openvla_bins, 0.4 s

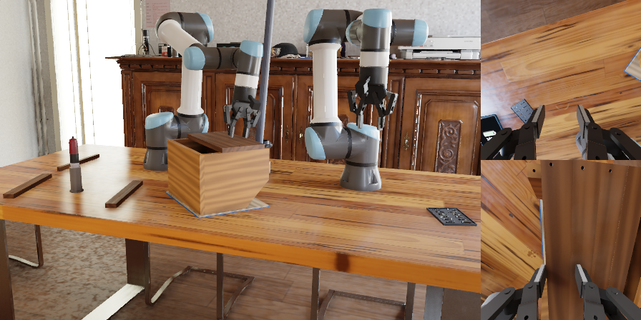R -6 -96 1639, -16 98 14, -87 -7 -48, 44. L 360 -107 1354, -1 98 22, -82 -13 56, 49. Camera 491, 0 -98 -22

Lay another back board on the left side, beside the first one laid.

137 94 129 128 128 128 158 128 128 128 128 128 128 147
